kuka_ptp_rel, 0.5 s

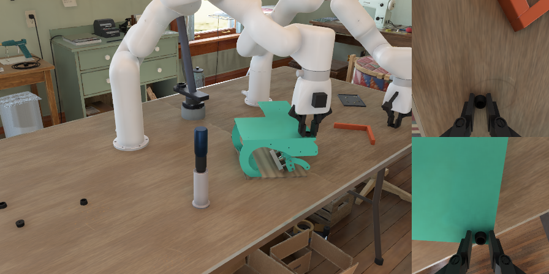R joints 59 34 -37 88 22 65 -133, 581 -27 158, 0 0 -100, 50 86 0, 28. L joints 7 40 -33 104 29 45 -130, 588 538 26, 0 0 -100, -100 0 0, 18. Camera 1173 -911 616, -69 58 -43, 64 77 0

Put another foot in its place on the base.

R: PTP_REL {A1 1.05, A2 -5.35, A3 -1.52, A4 2.48, A5 -2.91, A6 2.16, A7 0.14}
L: PTP_REL {A1 6.38, A2 -7.60, A3 -4.14, A4 6.25, A5 -3.00, A6 1.25, A7 3.04}
L: GRIP(12.7)
